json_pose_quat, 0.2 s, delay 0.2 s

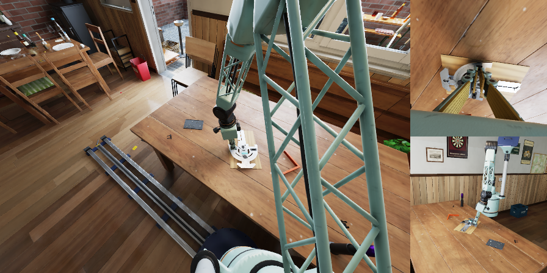R 549 374 818, 15 -23 -96, 84 55 0, 6. Base. Head 34 53. Camera 41 252 1576, 50 34 -80, 56 -83 0
{"arm": {"position": [0.549, 0.374, 0.818], "rotation": [0.125, 0.471, 0.870, -0.067], "gripper": 0.006}, "base": [0.000, 0.000, 0.000], "head": [0.599, 0.928]}

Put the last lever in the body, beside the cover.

{"arm": {"position": [0.548, 0.373, 0.816], "gripper": 0.000}}
